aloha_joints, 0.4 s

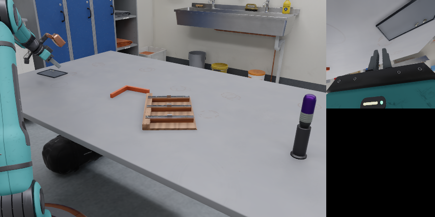R joints -74 23 89 -46 56 93, 431 801 71, 65 13 -75, -10 99 8, 11. Base. Camera 40 -858 526, 49 77 -41, 84 -54 -1
[-1.289, 0.407, 1.554, -0.798, 0.969, 1.618, 0.10, 0.000, 0.000, 0.000]

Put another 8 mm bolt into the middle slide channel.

[-1.357, 0.565, 1.341, -0.898, 1.042, 1.592, 0.10, 0.000, 0.000, 0.000]
